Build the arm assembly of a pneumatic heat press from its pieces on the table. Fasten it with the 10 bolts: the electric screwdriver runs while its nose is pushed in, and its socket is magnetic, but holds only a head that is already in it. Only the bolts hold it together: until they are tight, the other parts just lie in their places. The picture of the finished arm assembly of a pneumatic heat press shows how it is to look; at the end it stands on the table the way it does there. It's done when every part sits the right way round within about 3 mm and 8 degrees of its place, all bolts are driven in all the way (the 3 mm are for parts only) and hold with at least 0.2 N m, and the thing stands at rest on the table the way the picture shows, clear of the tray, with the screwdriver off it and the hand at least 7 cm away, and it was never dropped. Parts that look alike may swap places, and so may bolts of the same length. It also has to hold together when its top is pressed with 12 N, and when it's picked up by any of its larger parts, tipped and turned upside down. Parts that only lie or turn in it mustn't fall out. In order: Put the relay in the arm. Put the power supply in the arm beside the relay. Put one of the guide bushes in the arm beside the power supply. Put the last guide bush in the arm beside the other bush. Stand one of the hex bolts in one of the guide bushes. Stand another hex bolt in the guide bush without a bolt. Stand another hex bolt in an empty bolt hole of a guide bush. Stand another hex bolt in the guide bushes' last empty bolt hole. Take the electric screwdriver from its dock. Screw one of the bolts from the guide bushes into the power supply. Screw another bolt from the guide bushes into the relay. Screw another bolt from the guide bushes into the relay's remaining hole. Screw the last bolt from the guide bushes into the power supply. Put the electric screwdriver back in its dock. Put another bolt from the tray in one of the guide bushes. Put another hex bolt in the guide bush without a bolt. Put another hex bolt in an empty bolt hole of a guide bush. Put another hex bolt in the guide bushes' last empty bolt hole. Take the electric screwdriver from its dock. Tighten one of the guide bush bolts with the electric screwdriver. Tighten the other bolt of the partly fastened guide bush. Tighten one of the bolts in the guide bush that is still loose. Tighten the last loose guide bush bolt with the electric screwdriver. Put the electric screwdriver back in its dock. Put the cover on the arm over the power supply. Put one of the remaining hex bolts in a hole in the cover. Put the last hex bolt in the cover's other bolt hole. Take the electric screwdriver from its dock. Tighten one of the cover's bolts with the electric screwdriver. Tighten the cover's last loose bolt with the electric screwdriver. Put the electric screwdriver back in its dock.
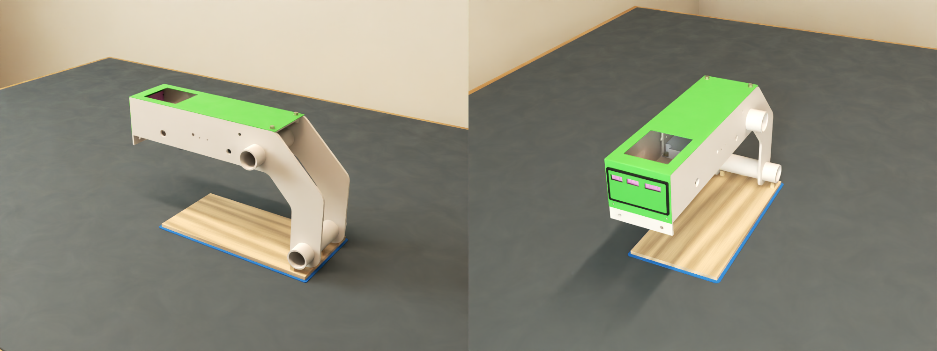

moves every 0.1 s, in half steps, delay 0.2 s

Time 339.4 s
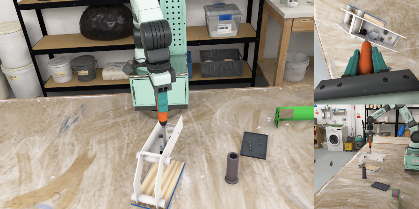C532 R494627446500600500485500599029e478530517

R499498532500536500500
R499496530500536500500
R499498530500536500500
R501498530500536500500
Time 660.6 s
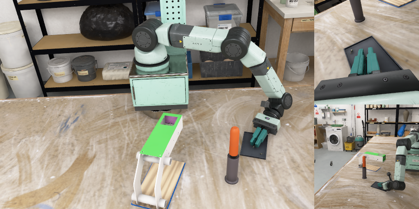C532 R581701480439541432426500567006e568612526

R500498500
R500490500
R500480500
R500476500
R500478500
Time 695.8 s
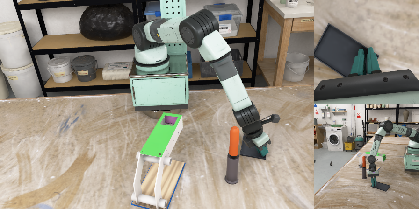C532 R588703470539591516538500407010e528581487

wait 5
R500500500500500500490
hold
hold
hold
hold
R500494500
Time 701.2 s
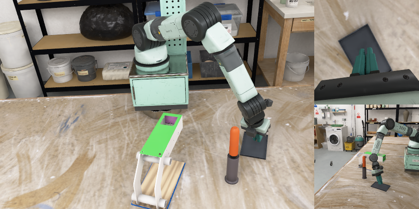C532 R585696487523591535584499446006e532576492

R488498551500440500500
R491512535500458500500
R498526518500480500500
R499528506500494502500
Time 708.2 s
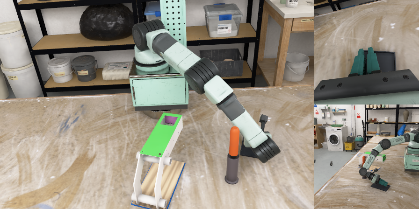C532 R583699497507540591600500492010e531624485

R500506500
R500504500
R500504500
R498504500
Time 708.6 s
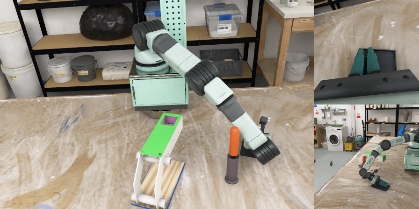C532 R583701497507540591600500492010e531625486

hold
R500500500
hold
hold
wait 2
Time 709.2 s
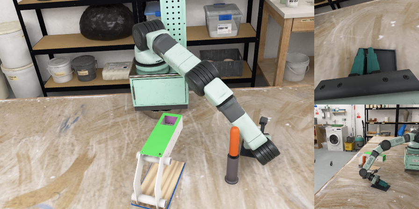C532 R583701497507540591600500492010e531626486

hold
R500500500500500500490
hold
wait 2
R500498500
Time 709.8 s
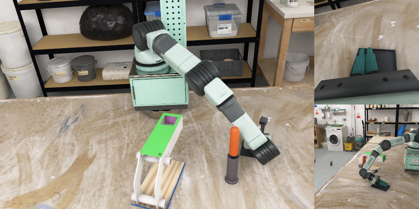C532 R583701497507540591600500492005e531626486

R500490500
R500480500
R500476500
R500480500
R500488500
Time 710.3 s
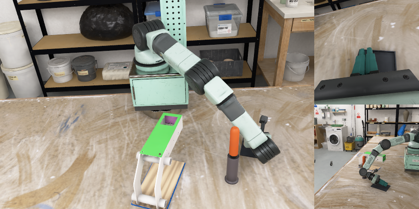C532 R583698497507540591600500492005e531622485

hold
hold
hold
hold
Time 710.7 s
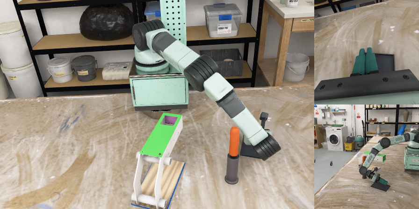C532 R583696497507540591600500492005e530620484

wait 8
R494496497494494501500
R481484492484478499500
R468474483474462498500
R458470476465454495500
R451470468459452492500
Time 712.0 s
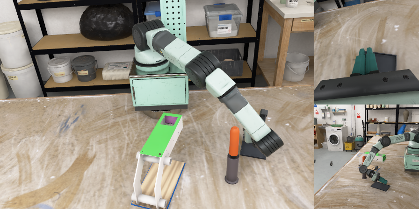C532 R579693496495550586600499507005e533613485

R449472462457454488500
R448472460456456484500
R446472461458456482500
R444470457460454477500
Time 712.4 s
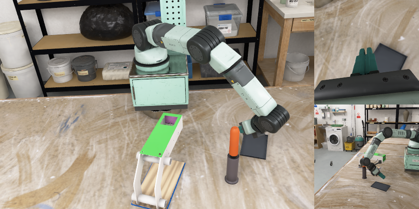C532 R568687488475575562592498540005e533590488

R444470457464456473500
R444470457465456471500
R442468455469454471500
R438464453473450470500
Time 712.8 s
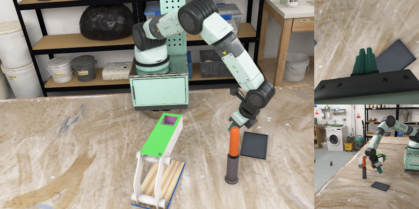C532 R556681479476593529573497569005e525566493

R436462451477448472500
R434460452484446473500
R425458448488442477500
R423460450493442485500
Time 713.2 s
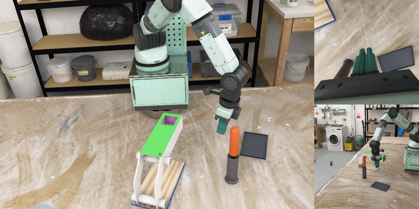C532 R542673469491599506540498592005e508551497

R415460449497440490500
R413460451500438498500
R415460451498438502500
R413462449498438504500
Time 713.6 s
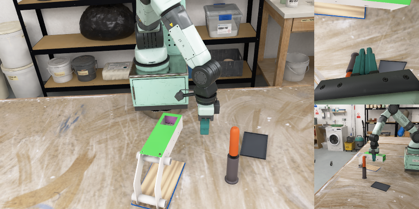C532 R525664458498600501497499600005e488545497

R413464449499438506500
R413466451499438506500
R416468453500438504500
R418470453502436500500e424514505
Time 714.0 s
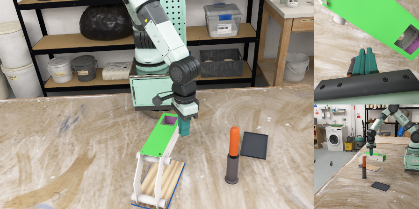C532 R506656447495600497452500588005e473544499

R424474454504436498500
R430480460508438495500
R431484464511438493500
R439492469515440491500
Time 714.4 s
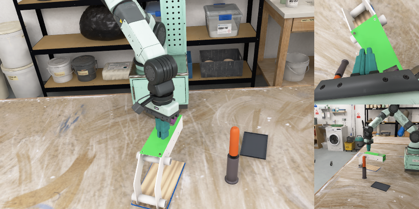C532 R490650438497600499418498557005e458549499

R448500474519440492500
R460512481522446494500
R475526488516460497500
R488532495510476499500
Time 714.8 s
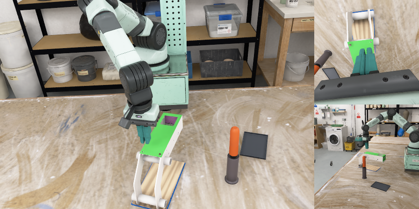C532 R478650432501599512402499518005e448560494

R496526498504488500500
R500516498
R500510500
R500506500
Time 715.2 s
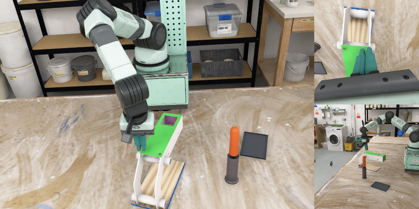C532 R477656432500599517400499506005e448566491

hold
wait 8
R500502500
R500504500
R500506500
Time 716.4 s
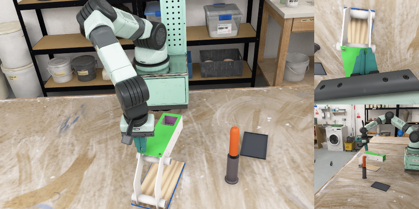C532 R477656432500599516400499506005e447566491

R500506498
R498506498
R498506500
hold
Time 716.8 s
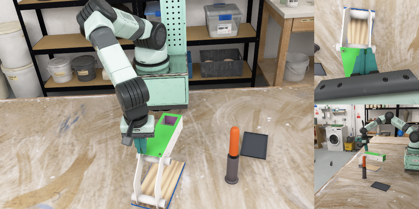C532 R477657431500599516400499506005e447567490

R500504500
R500500500
hold
hold
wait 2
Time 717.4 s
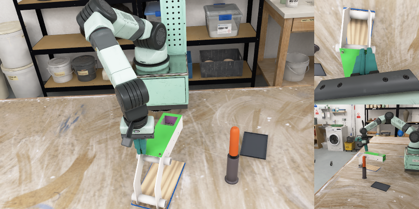C532 R476658431500599516400499506005e447567490

hold
hold
R500498500
R502496498
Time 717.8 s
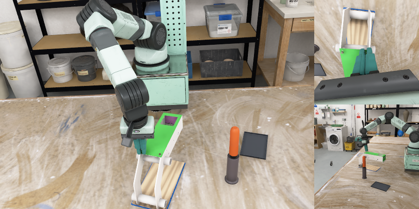C532 R476658431500599516400499506005e447567490

R500498496
R500500496
R500500496
R500500496
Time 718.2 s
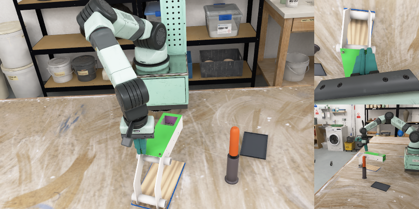C532 R476658431500599516400499506005e448567490

hold
R500502500
R500504500
R500504500
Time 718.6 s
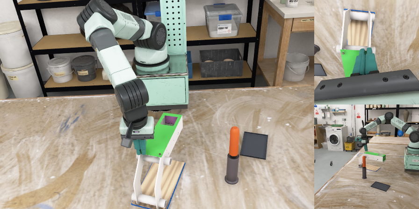C532 R476658430500599516400499506005e448567490

R500504500
R500504500
R500506500
R500504500
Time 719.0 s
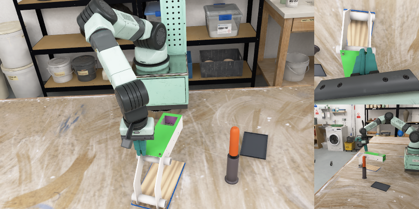C532 R476659430500599516400499506005e448568490

R500504500
R500504500
R500500500
hold
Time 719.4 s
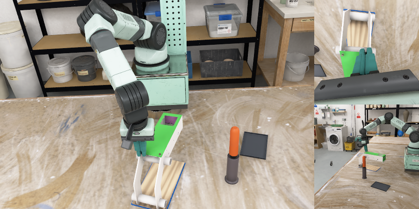C532 R476659430500599516400499506005e448568490

hold
hold
hold
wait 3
R498502502
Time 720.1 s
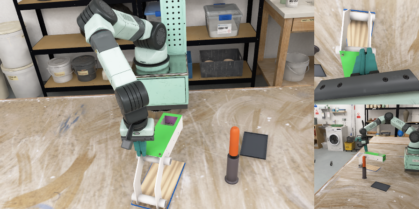C532 R476659430500599516400499506005e448568490

hold
R498502500
R500504498
hold
R500502498
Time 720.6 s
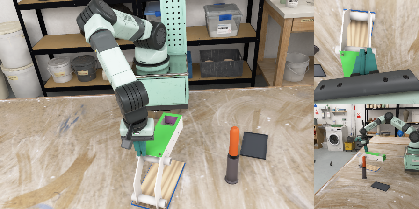C532 R476659430501599516400500506005e448568490

R500500500
hold
R500500500500500500500
hold
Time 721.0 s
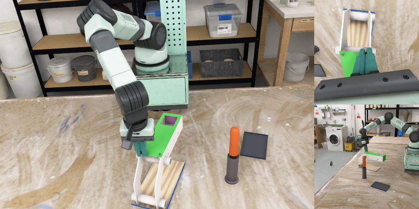C532 R476659430500599516400499506005e448568490

hold
R500500500500504500500
R498502500500518500500
R498504500500532500500
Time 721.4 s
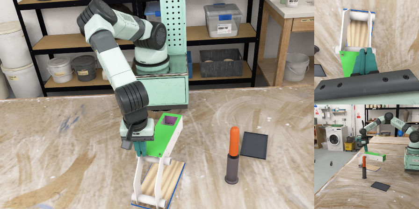C532 R476659430501599517400500507005e448568490

R496504500500538500500
R496506500500540500500
R496504500500540500500
R496504502498540500500
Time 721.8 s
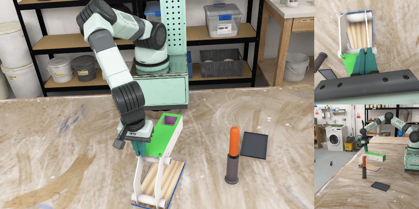C532 R476659430506598516405500533005e447567490

R496504502498540500500
R496504502500540502500
R496506502502542502500
R496506502500540500500
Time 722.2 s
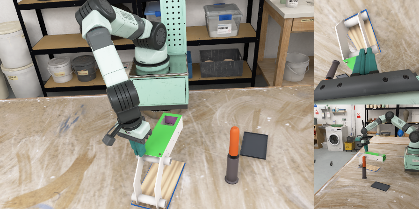C532 R475659431510599514419500559005e447565492

R496504502500540500500
R496504502500542500500
R498504502500540502500
R498504502500540502500
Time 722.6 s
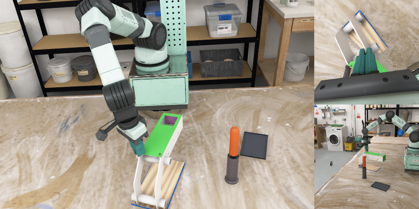C532 R474659431514598511440500580005e447562494

R498506504500540500500
R498504504498540500500
R498504504500540502500
R500504504500540502500
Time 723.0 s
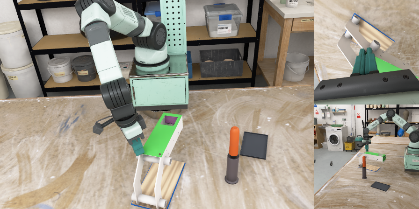C532 R474659432516598506466500594005e447559496

R500504504500540500500
R500506504500540500500
R500504504502540500500
R500504504502540500500
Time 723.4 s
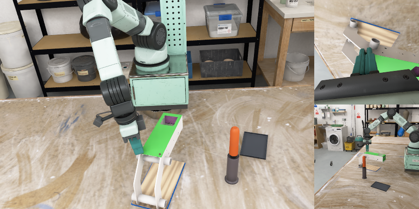C532 R474659433517599501495500600005e449555498

R500506504500540500500
R500506504500540500500
R502504504500540500500
R502504504500540500500
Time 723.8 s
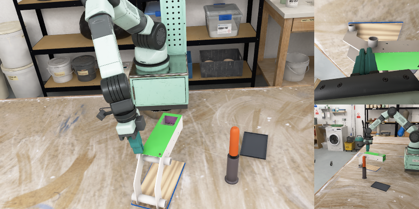C532 R474659433517598496524500597005e452552499

R502504504500540500500
R502504504502540500500
R502504504502540500500
R502504504500540500500
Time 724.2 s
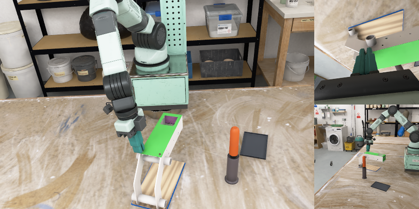C532 R474659434515598491552500586005e456549500

R502504504500540500500
R504504502502540500500
R504504502502540500500
R504504502500542500500
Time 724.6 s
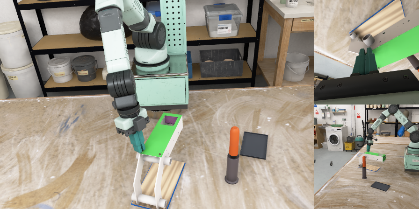C532 R475659435512599488574499567005e461546501

R504504502500540500500
R504504502500540500500
R504504502500540500500
R504504502500540500500
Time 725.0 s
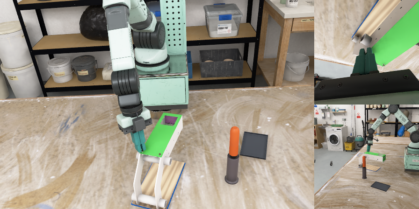C532 R475659435508599485591500542005e468544501

R504504502500540500500
R504504500500540500500
R504504500502540500500
R504504500502540500500
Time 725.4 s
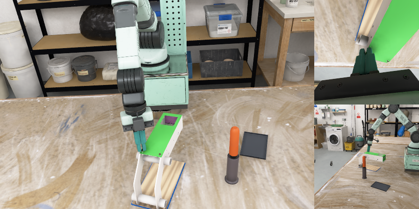C532 R476659435502598483599500513005e475542501

R504506500500540500500
R504504500500536500500
R502504500500522500500
hold
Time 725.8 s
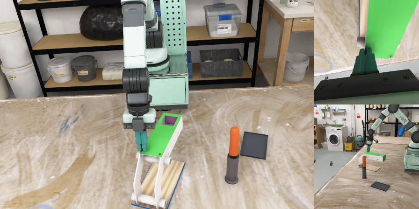C532 R477659435497599483599500485005e482542501

hold
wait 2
R502506500500512500500
R504504500500528500500
R504504500500536500500
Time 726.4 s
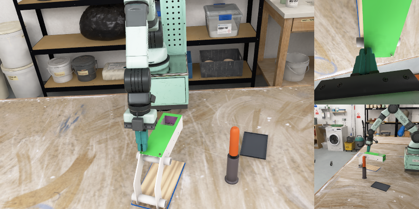C532 R477659435496599483598500478005e483542501

R504506500500540500500
R504506500500540500500
R504504500500540498500
R502504498502540498500
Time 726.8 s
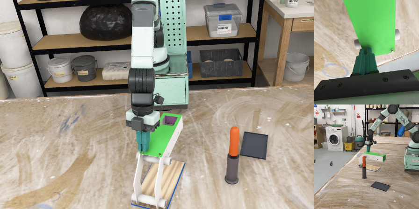C532 R477659435491598485588500452005e490543500

R504504498502540500500
R502506498500540500500
R502504498500540500500
R502504498500540500500
